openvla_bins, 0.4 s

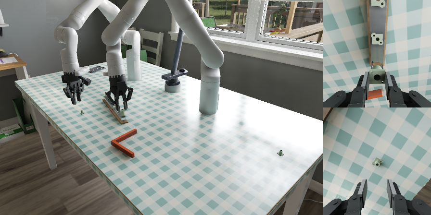R -428 -46 1226, 0 90 44, -33 42 -85, 34. L -187 -9 1139, 10 95 28, 88 -22 43, 25. Camera 1339, -1 -90 -44

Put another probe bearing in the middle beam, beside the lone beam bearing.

140 148 132 128 128 128 71 128 132 131 126 126 127 0
